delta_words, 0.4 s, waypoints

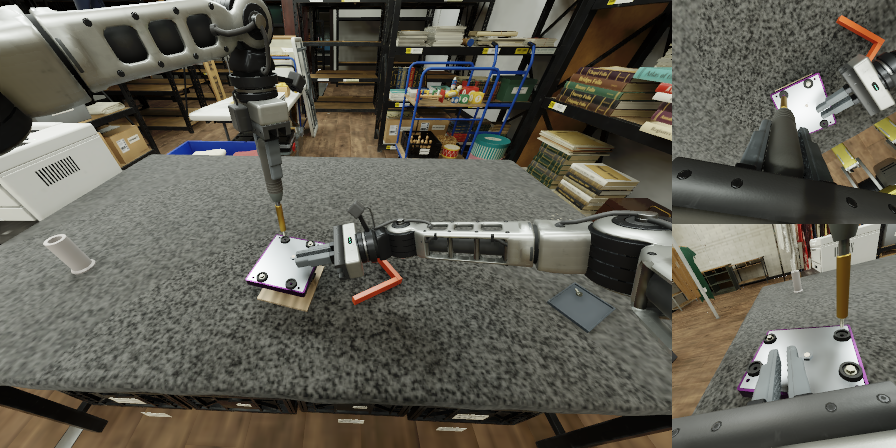R -70 358 321, -97 24 -3, -3 1 100, 9. L -123 195 403, 0 100 0, 61 0 -79, 32. Base. Camera 468, 0 64 77, 100 0 0

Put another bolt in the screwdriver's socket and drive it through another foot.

R left 3 down 1 tipaway 0 open 1 L left 2 down 5 tipaway 0 close 31
